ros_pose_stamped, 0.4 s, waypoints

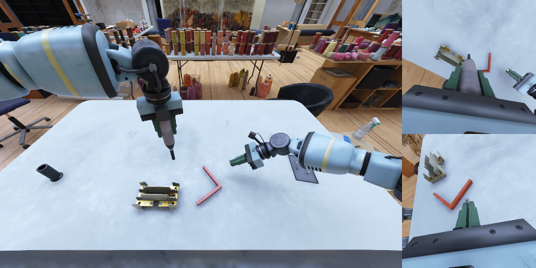R 509 -146 80, 0 79 -61, 97 -15 -19, 3. L 484 109 301, 0 1 -100, 32 -95 -1, 36. Base. Head 0 45. Camera 173 0 601, 71 0 -71, 0 -100 0
right_pose: {position: {x: 0.5088, y: -0.1458, z: 0.0795}, orientation: {x: -0.707, y: -0.555, z: -0.271, w: 0.346}}
right_gripper: {position: 0.0026}
left_pose: {position: {x: 0.4837, y: 0.1094, z: 0.3011}, orientation: {x: -0.987, y: -0.162, z: -0.001, w: 0.003}}
left_gripper: {position: 0.0361}
base: {forward: 0.0000, left: 0.0000, turn_left: 0.000}
head: {pan: -0.001, tilt: 0.787}

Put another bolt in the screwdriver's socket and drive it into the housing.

right_pose: {position: {x: 0.4882, y: 0.0157, z: 0.1042}, orientation: {x: -0.573, y: -0.548, z: -0.423, w: 0.438}}
right_gripper: {position: 0.0000}
left_pose: {position: {x: 0.4835, y: 0.1095, z: 0.3022}, orientation: {x: -0.987, y: -0.163, z: -0.001, w: 0.003}}
left_gripper: {position: 0.0003}
base: {forward: 0.0000, left: -0.0002, turn_left: 0.000}
head: {pan: -0.002, tilt: 0.787}
